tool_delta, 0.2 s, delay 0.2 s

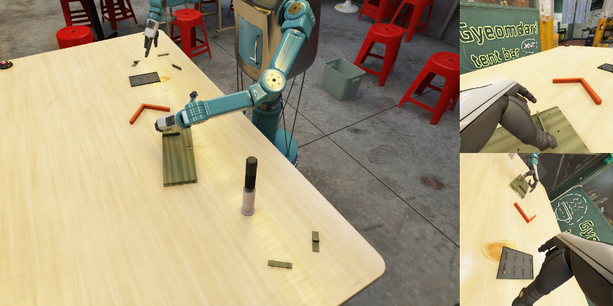R -387 701 1424, -21 98 2, -22 -3 -97, 72, tips 15 -12 123, 16 106 124, 6 44 75. L -231 767 907, -9 82 56, 98 -1 17, 52, tips 16 -1 125, 15 -93 126, 6 -43 74. Base. Camera 833, 0 71 71, 100 -1 0

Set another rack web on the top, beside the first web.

R475438513501494473499t500500500i500500500m500500499 L500500500500500500501t500500500i500500500m500500500 B500500500
